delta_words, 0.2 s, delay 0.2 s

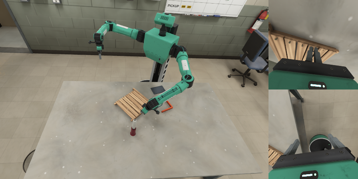R -303 875 1310, 0 100 1, -17 0 99, 106. L 155 1074 736, -32 92 23, -60 -1 -80, 6. Base. Camera 1127, 6 73 68, 100 -8 0

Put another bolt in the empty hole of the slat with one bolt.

R right 0 L left 1 down 4 away 1 close 6 B500500500
